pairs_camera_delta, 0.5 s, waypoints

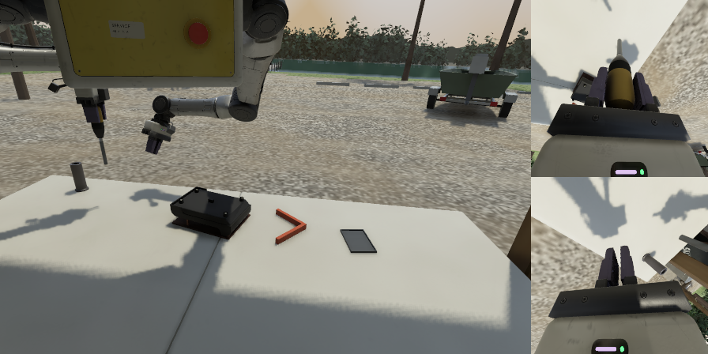R -435 -103 1087, -31 95 1, -53 -16 -83, 8. L -558 -197 936, -3 92 40, -8 -40 91, 37. Base. Camera 1287, 3 -92 -40

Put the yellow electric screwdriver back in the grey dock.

R: position x=+0 y=+0 z=+0 rotation rx=+0.0 ry=+0.0 rz=-0.1 grip=+1 | L: position x=-158 y=-30 z=+77 rotation rx=+0.1 ry=-0.1 rz=+0.3 grip=-10 | base forward=+0 left=+0 turn_left=+0.0
